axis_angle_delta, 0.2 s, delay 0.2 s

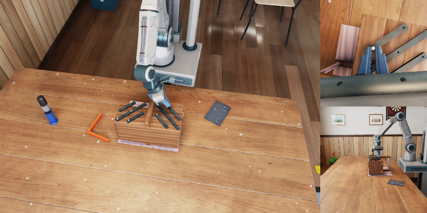R 442 118 976, -10 42 -90, 95 32 4, 6. Base. Camera 1179 246 1937, -59 -13 -80, -22 98 0

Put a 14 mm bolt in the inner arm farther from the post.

position: 0.0 0.1 -1.1; rotation: -0.25 0.97 0.02 0.5; gripper: 0.0
base: 0.0 0.0 0.0
